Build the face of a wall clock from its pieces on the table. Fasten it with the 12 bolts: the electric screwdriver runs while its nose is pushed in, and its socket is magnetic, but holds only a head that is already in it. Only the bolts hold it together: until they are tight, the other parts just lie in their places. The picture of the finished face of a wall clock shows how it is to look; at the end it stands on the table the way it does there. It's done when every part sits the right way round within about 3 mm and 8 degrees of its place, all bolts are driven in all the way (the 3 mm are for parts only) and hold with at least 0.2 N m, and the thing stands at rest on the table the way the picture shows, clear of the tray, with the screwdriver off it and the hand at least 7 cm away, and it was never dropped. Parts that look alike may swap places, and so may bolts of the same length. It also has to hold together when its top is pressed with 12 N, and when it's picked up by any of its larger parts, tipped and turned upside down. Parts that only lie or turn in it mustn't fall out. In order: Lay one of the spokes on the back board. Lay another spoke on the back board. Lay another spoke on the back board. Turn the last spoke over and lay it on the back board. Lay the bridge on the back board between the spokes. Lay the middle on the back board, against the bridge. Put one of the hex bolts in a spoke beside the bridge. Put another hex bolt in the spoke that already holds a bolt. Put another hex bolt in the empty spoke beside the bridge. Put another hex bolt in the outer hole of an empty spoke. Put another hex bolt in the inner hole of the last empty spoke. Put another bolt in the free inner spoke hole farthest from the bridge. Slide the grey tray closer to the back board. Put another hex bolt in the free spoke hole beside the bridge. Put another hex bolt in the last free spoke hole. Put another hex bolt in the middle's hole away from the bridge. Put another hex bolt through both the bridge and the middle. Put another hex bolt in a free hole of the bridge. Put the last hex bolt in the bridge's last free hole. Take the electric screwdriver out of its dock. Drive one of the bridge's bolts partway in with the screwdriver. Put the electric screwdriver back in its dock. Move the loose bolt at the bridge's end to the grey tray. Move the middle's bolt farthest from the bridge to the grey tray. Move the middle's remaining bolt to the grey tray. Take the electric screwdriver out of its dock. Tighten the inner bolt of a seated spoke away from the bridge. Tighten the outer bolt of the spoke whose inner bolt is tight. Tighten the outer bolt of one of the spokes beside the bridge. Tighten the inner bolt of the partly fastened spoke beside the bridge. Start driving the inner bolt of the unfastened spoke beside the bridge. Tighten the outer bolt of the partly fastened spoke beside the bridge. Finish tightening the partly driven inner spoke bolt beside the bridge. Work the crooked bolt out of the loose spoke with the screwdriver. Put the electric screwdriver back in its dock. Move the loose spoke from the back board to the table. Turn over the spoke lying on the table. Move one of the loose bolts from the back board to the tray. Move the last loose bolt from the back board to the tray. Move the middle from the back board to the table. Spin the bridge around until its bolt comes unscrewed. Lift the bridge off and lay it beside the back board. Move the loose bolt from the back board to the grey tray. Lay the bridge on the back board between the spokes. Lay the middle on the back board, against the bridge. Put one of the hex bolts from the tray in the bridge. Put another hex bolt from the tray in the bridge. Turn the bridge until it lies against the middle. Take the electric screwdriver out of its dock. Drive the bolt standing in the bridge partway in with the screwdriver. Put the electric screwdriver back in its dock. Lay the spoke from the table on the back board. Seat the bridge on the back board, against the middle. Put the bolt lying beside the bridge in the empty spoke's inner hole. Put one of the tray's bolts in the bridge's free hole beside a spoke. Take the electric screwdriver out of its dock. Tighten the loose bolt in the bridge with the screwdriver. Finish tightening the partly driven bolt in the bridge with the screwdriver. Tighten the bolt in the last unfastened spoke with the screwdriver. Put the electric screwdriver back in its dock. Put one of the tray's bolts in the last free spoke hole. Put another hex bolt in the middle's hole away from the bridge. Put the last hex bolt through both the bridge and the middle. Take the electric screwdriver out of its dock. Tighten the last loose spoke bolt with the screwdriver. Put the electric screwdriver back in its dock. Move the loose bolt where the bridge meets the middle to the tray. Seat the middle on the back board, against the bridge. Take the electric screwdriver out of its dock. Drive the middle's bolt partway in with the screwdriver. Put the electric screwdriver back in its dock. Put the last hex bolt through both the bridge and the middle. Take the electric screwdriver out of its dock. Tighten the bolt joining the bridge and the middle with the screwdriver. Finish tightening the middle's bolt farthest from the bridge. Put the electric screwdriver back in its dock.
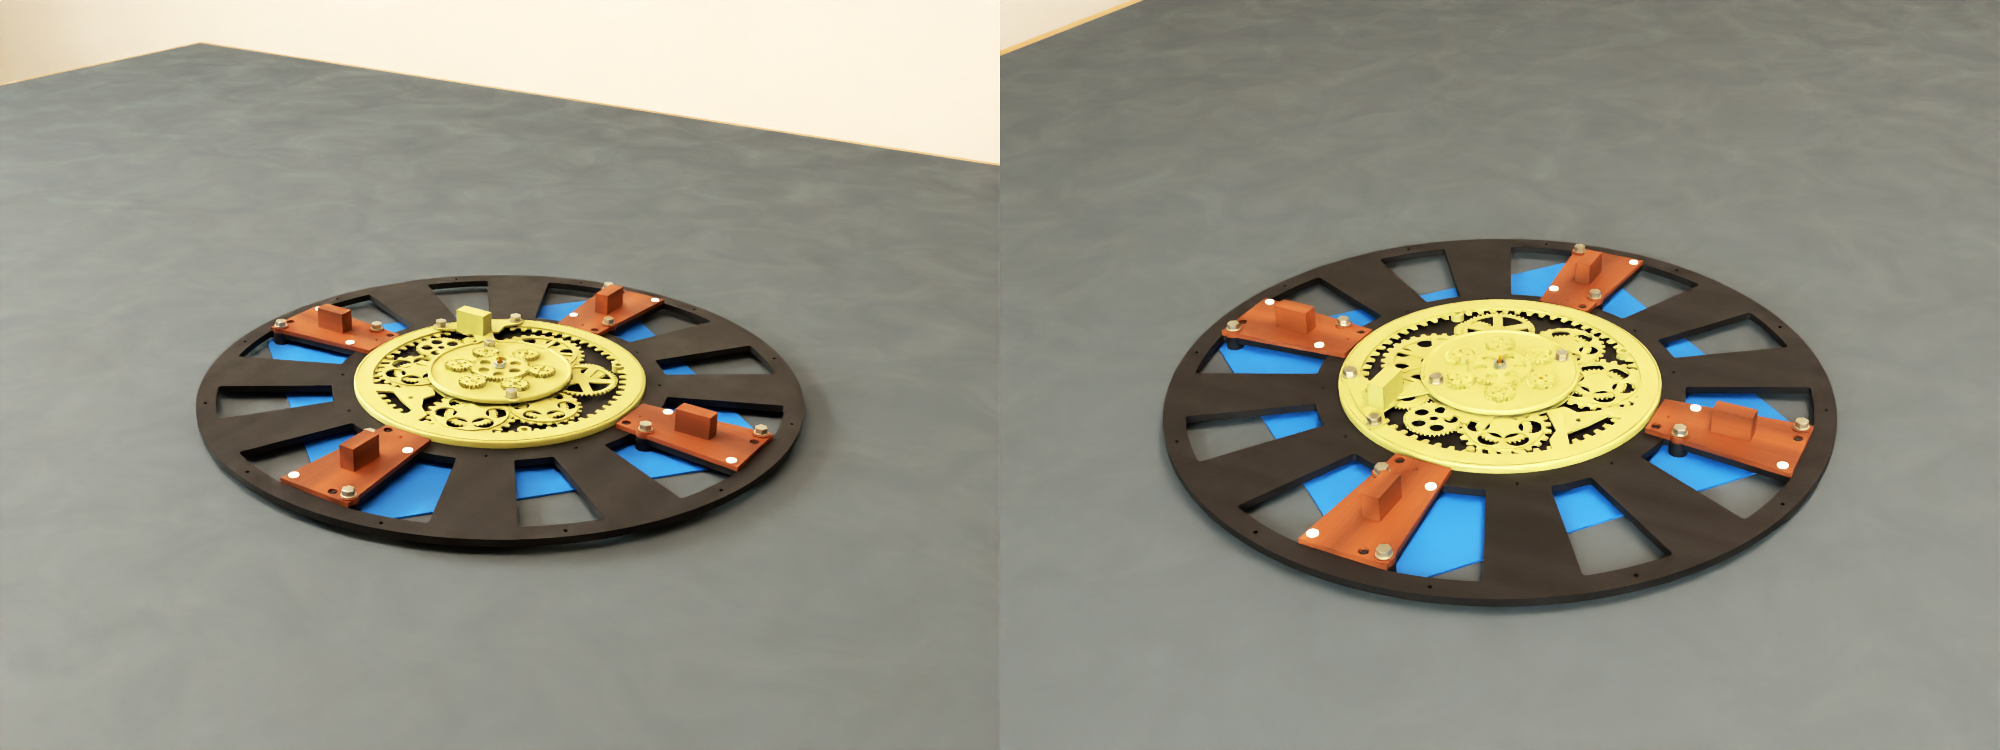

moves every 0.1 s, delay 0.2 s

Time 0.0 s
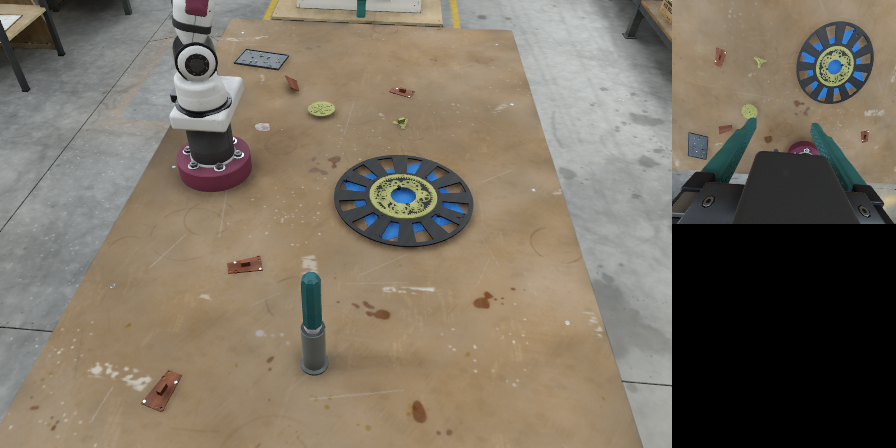C543 R516611533501600499491499400080

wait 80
R501502501500501500500
R503508506501505500500
R507516513502511499493
R512527521502519499500
R515536528503526499490
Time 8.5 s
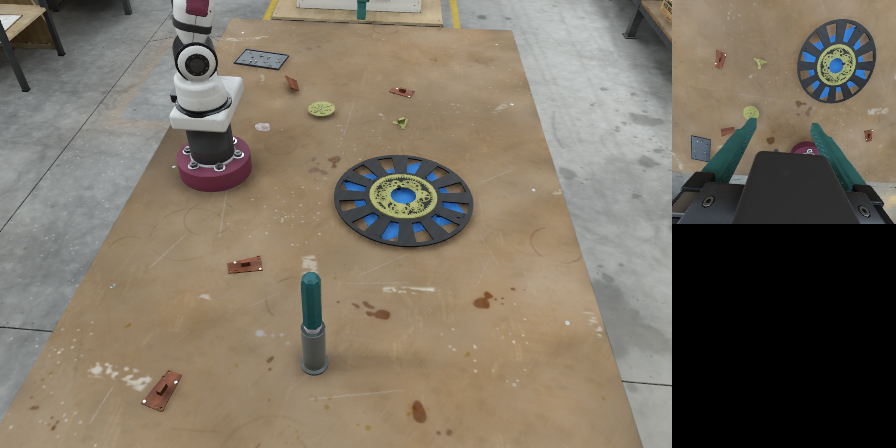C543 R517613535501600500486500401080

R517540531505529499500
R518540532505530499494
R518540532505530499500
R518539533506530499495
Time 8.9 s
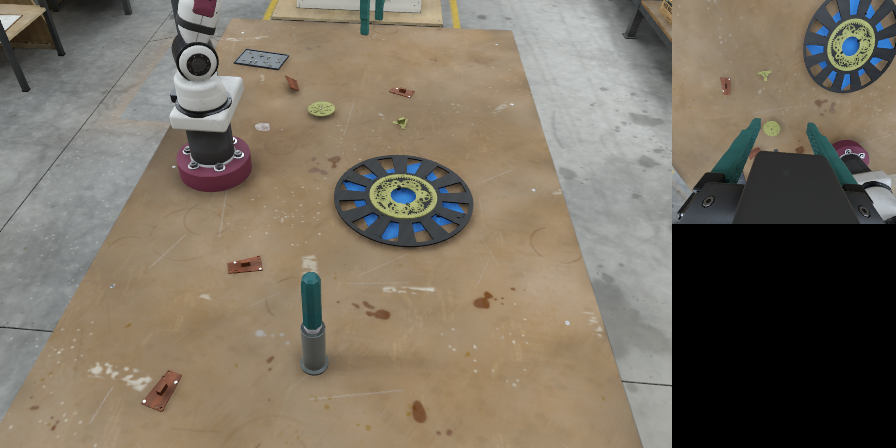C543 R522626544502600502456503410068

R518539533507530500500
R519541533507530500494
R519542534506530501500
R519542535506530501495
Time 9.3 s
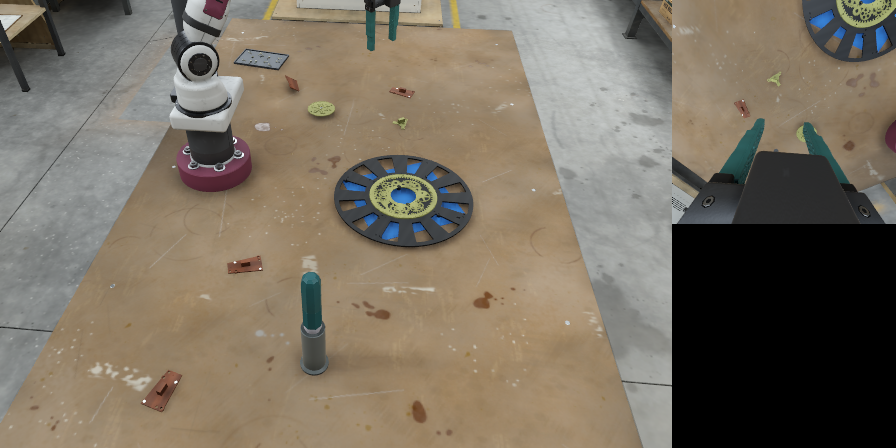C543 R529642558504600507422508438057

R520541535507530501500
R521541534507530501494
R520542534507530502500
R520543534508530503493
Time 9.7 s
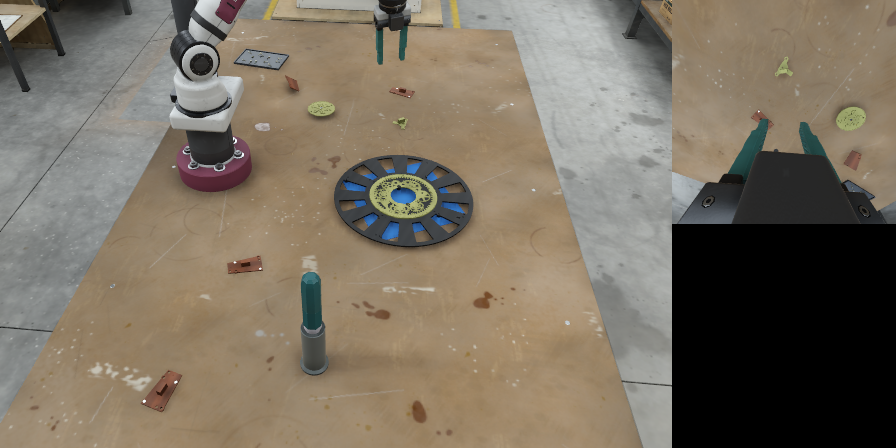C543 R537662574505599513402508482040

R520542534508529503500
R517537532507526502500
R512527524505520501500
R508516515504513500500
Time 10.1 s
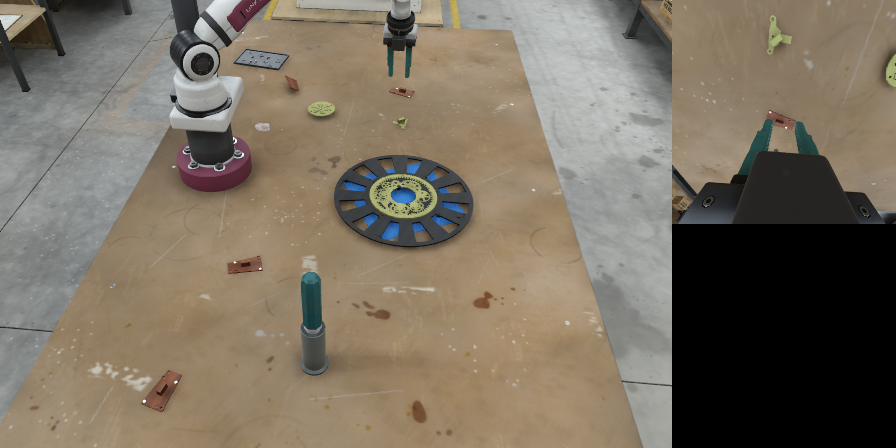C543 R545680589507598519403502524033

R504507507503506500500
hold
hold
hold
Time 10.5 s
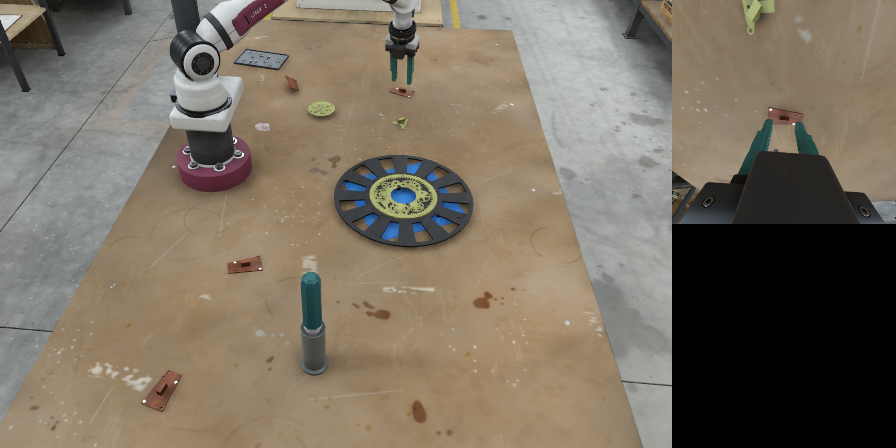C543 R547686594508597522408499540033

hold
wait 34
R501502502
R503508506500502500500
R504515510500503500500
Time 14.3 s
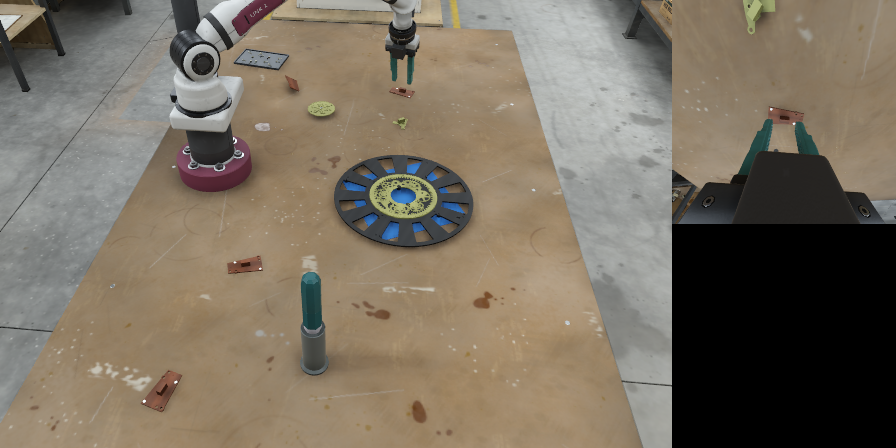C543 R547686594509597522408499539033

R503520510500503500500
R503520508
R502516504500501499500
R500509502500501499467
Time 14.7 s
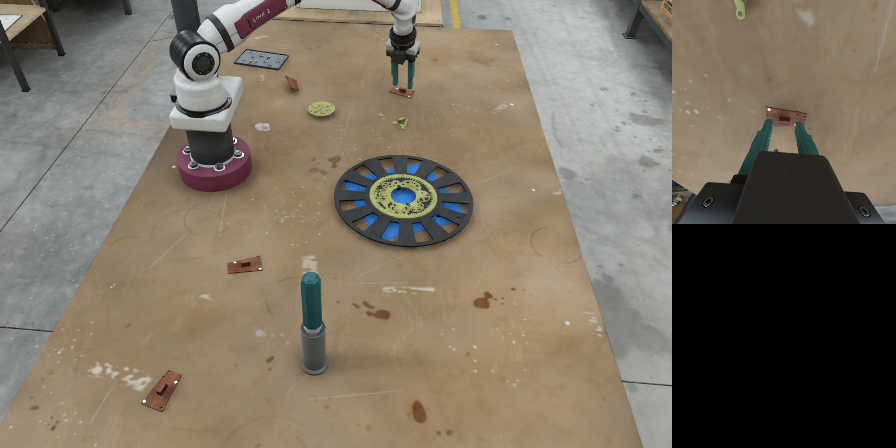C543 R549691597509597522409499542033

R500503501
R500501500
hold
hold
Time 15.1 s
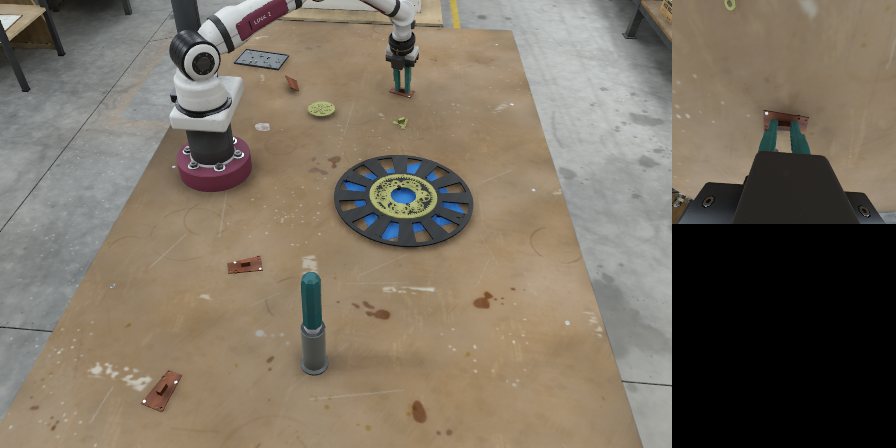C543 R549696599510597522410500543017

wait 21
R500498500
R500491499
R501483496500498500500
R501476488499494500500
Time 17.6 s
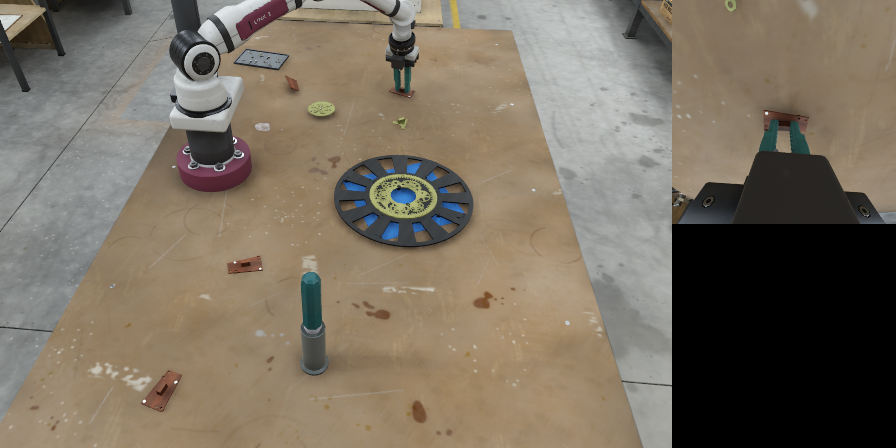C543 R549695598510597522410500543017

R501477477498489501500
R500486461497483501500
R500495450497477501500
R501499444496474501500
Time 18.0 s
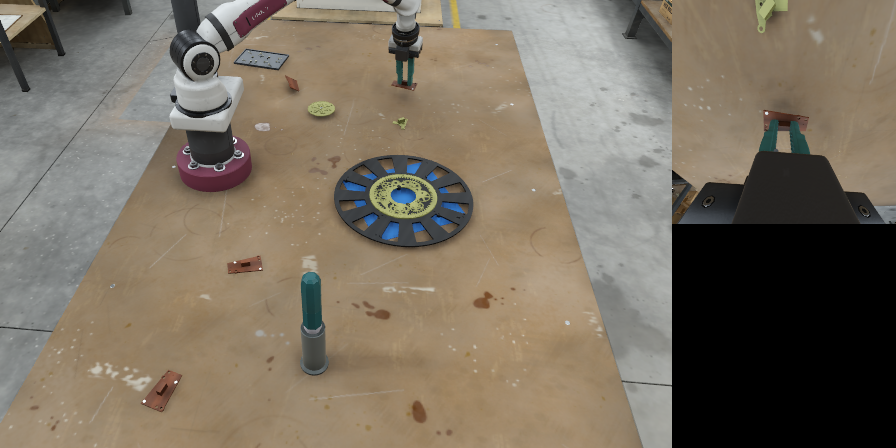C543 R550686591508597521406500533017

R502500442496474501500
R503500442497474501500
R502500442498473501500
R502501441498473501500
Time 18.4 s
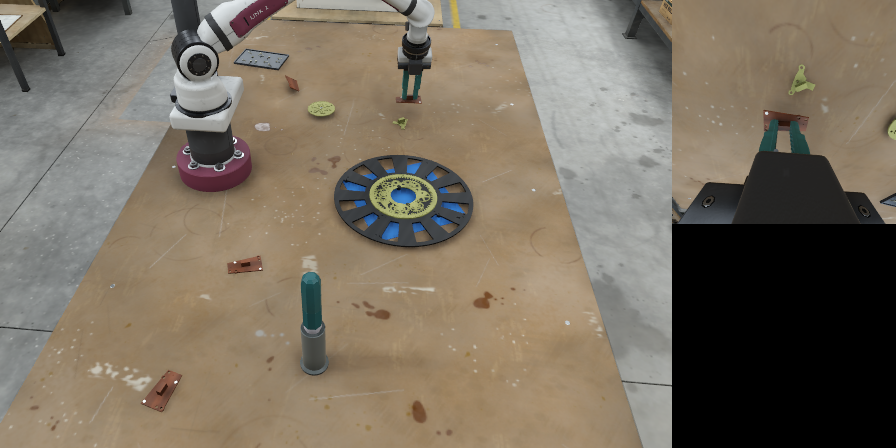C543 R551686568500598519400501497017

R502502440498473502500
R502501439499473502500
R502501440500473502500
R502501441501473501500
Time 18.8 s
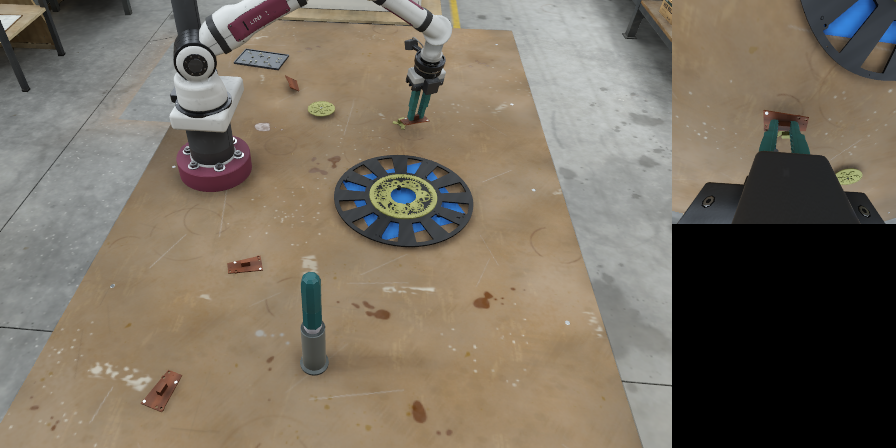C543 R552686547493598517407500464017

R502501442501473502500
R502501443501474502500
R502504450501477502500
R501510464501483501500
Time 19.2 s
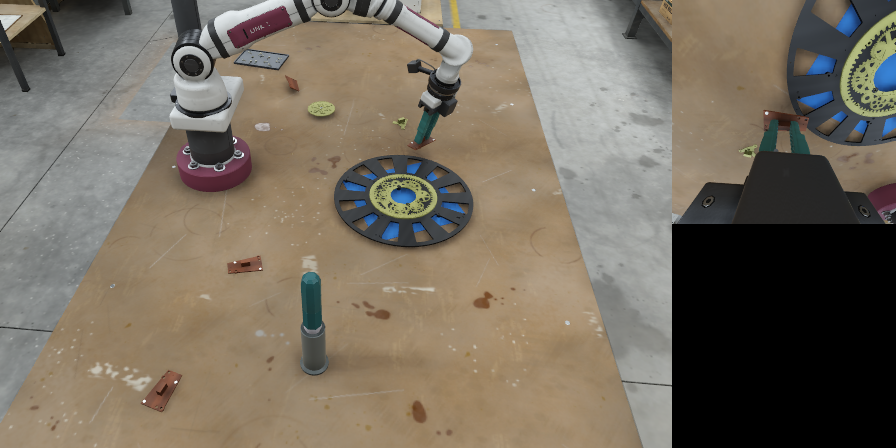C543 R554686519483598515431499428017

R501514478501490501500
R501513490500496500500
R501510497
hold
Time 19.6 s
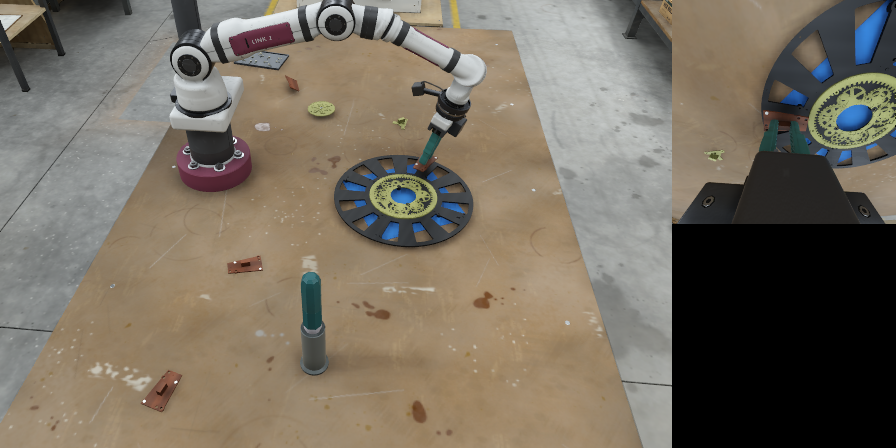C543 R555690506479597513447500415017

hold
R500500500
hold
hold
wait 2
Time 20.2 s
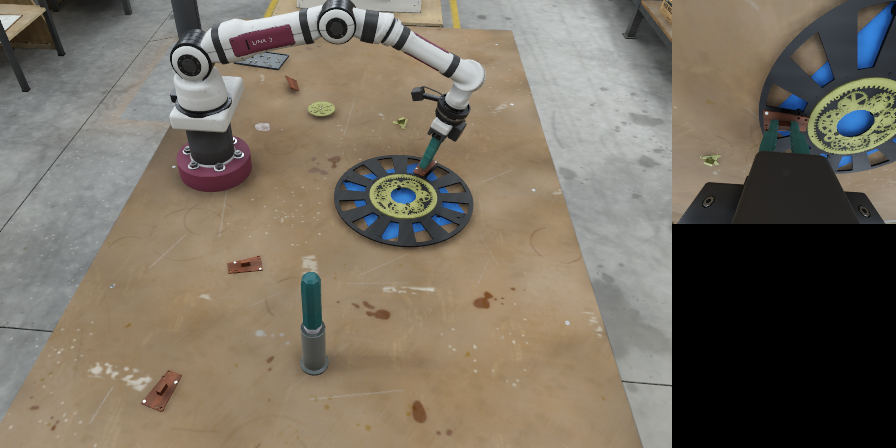C543 R555692506479597513447500415017

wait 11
R500502499
R501503498500499501500
R501503498
hold
R500500500
hold
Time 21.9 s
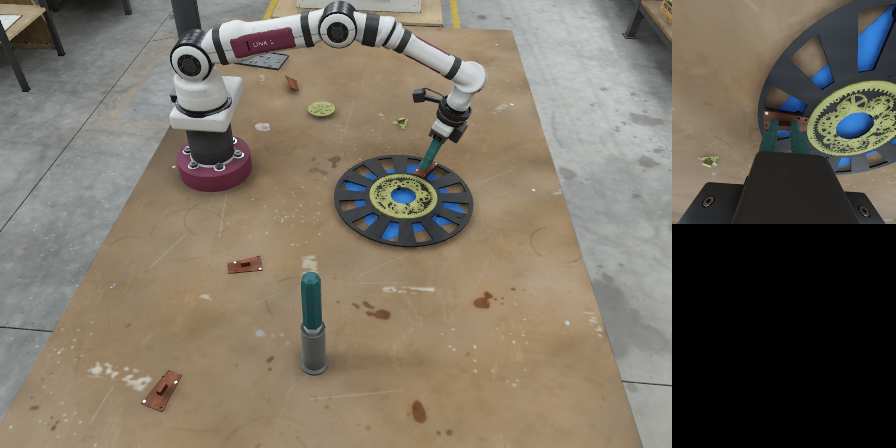C543 R555692505478597512448499415017

hold
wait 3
R500501500
R500502500
R500503500
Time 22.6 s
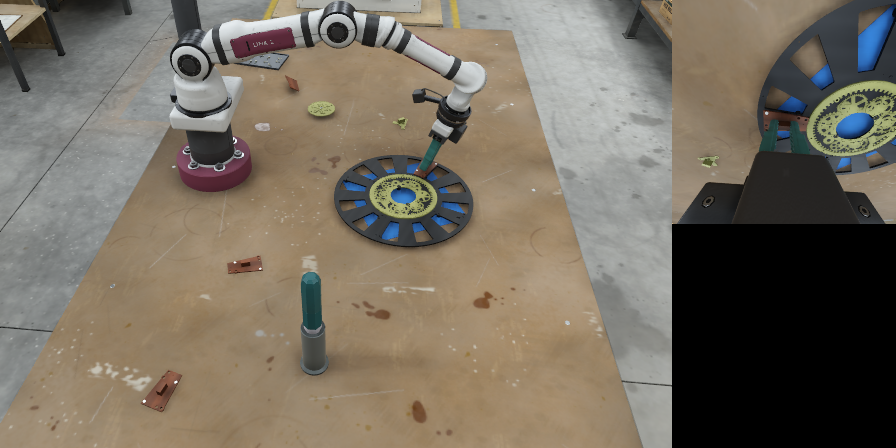C543 R555692505478597512448499415017

R500503500
R500502500
hold
R500501500
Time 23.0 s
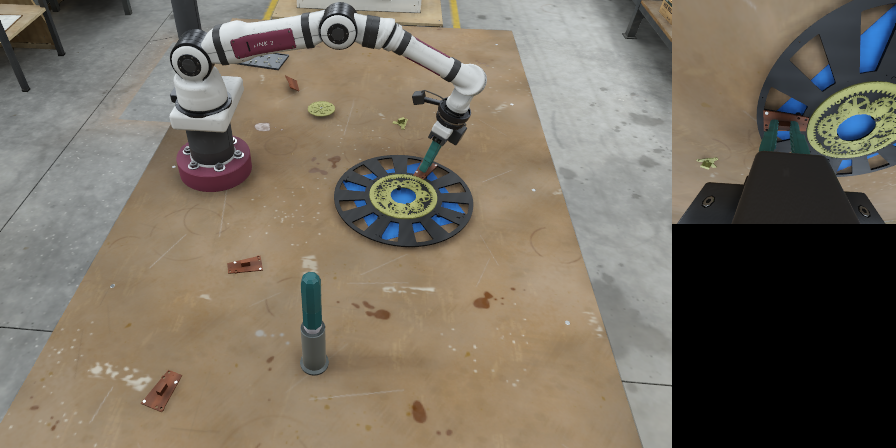C543 R555694505478597512448499415017

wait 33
R500501500500500500514
R500501500500500500510
hold
hold
hold
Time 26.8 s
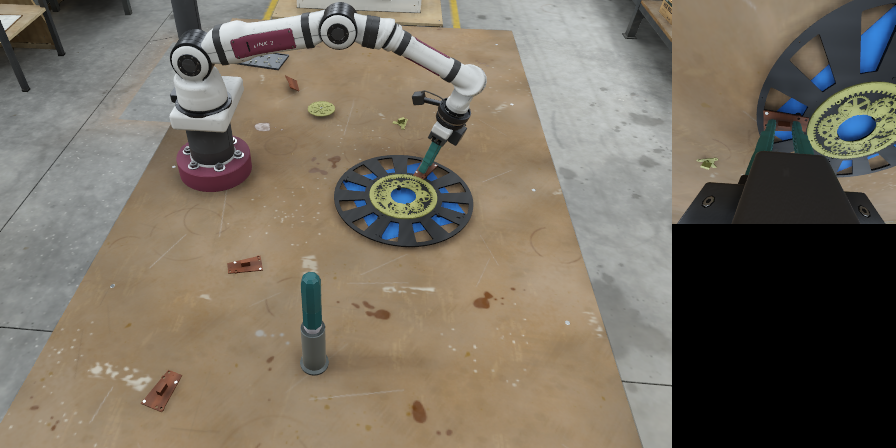C543 R555694505478597513448499415030

hold
R500499500
R500496500
R499492499
R496484495500499500500
R491480489500497500500
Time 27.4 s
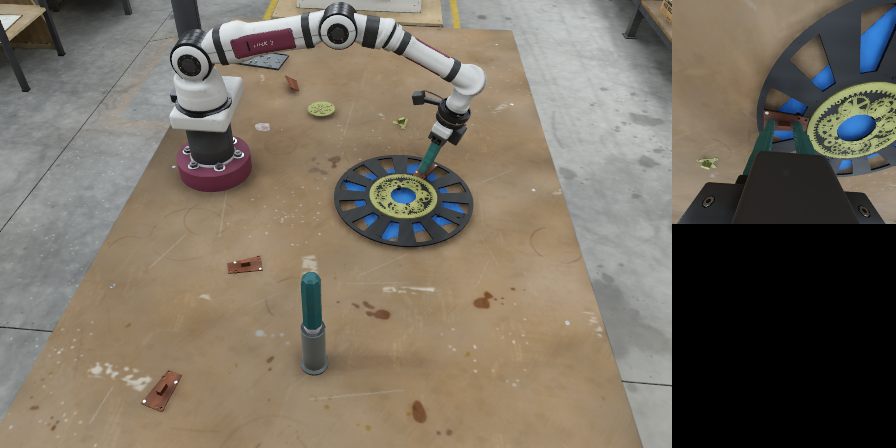C543 R555694505478597513448499415027

R481485476499494501500
R472493464499491501500
R466498456499489501500
R464499454499488501500
